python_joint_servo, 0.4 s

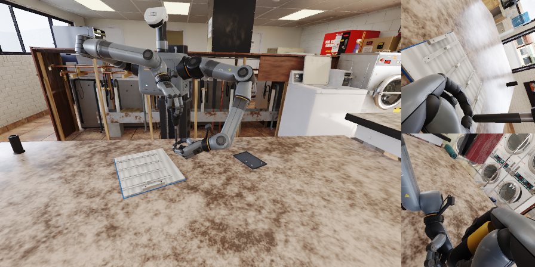R joints 102 28 -82 98 -105 52 -129, 406 216 1015, 0 5 -100, 63 77 4, 27, tips 16 27 123, 26 70 125, 6 70 124, -14 42 56. L joints 42 83 -98 95 10 56 148, 408 218 860, -43 -90 0, -77 37 52, 0, tips 18 -39 107, 24 -51 109, 6 -44 70, -13 -40 62. Torso joints 642. Base. Camera 1150 526 1245, -90 -23 -38, -26 97 2
right.servo_j([1.779, 0.483, -1.424, 1.706, -1.835, 0.903, -2.253])
right.gripper.move(0.027)
right.move_thumb(0.016, 0.027, 0.123)
right.move_index(0.026, 0.070, 0.125)
right.move_middle(0.006, 0.070, 0.124)
right.move_ring(-0.014, 0.042, 0.056)
left.servo_j([0.735, 1.452, -1.705, 1.665, 0.170, 0.985, 2.585])
left.gripper.move(0.000)
left.move_thumb(0.018, -0.039, 0.107)
left.move_index(0.024, -0.051, 0.109)
left.move_middle(0.006, -0.044, 0.070)
left.move_ring(-0.013, -0.040, 0.062)
torso.move(0.642)
base.move(0.000, 0.000, 0.000)

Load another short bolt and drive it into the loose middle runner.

right.servo_j([1.771, 0.485, -1.420, 1.696, -1.813, 0.888, -2.309])
right.gripper.move(0.011)
right.move_thumb(0.021, 0.060, 0.110)
right.move_index(0.026, 0.053, 0.120)
right.move_middle(0.005, 0.053, 0.117)
right.move_ring(-0.013, 0.042, 0.056)
left.servo_j([0.735, 1.454, -1.705, 1.668, 0.169, 0.983, 2.585])
left.move_thumb(0.018, -0.041, 0.107)
left.move_index(0.024, -0.050, 0.108)
